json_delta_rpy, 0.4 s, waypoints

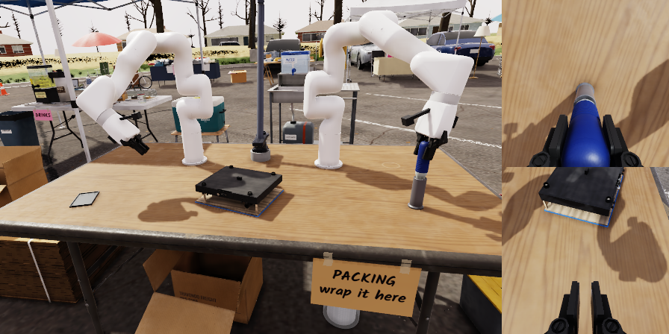R 421 -391 188, -1 71 -71, 100 1 -1, 12. L 440 600 201, 6 -20 -98, -96 -30 1, 36. Camera 1441 247 524, -91 -19 -36, -19 98 -5

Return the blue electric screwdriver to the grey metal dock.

{"right": {"position": {"x": 0.3, "y": -0.3, "z": 0.9}}, "left": {"position": {"x": 0.0, "y": 0.0, "z": -2.0}, "rotation": {"roll": 0.1, "pitch": 0.2, "yaw": -0.4}, "grip": 0.65}}
